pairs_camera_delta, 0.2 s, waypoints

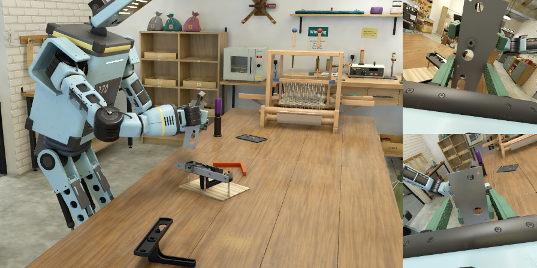R -26 -87 1905, 6 -10 99, 98 20 -4, 70. L -32 -41 1932, -5 10 -99, -98 -20 3, 55. Base. Camera 637, 1 -97 -24

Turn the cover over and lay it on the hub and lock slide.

R: position x=+0 y=+0 z=+0 rotation rx=-0.5 ry=-0.5 rz=+0.4 grip=-40 | L: position x=+0 y=+0 z=+0 rotation rx=+0.4 ry=+0.0 rz=+0.0 grip=-10 | base forward=-1 left=+0 turn_left=+0.0
